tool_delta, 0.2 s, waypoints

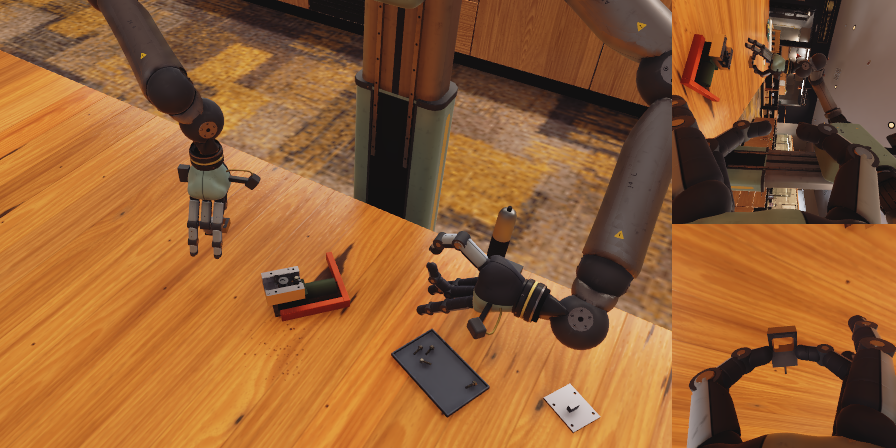R -233 831 883, -1 100 -5, -13 -5 -99, 23, tips 0 -22 129, 23 78 145, 0 19 130, -23 78 145. L 146 690 660, -84 0 54, 0 -100 -1, 25, tips 0 22 129, 23 -102 129, 0 -21 131, -23 -99 132. Base. Camera 1679, 0 69 73, 100 0 0

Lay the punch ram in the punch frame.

R540532497500501488485t500510494i500500500m500483490r500500500 L500500500500500500499t500500500i500500500m500500500r500497497 B500500500
